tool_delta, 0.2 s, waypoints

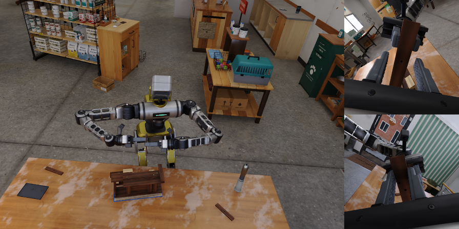R -91 1007 1122, 99 -12 -1, -10 -71 -70, 23. L -68 1027 1100, -99 12 2, 10 71 70, 46. Base. Camera 1346, 4 58 81, 100 -8 0

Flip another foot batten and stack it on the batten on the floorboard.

R500500500500500500477 L500500500500500500461 B500500500
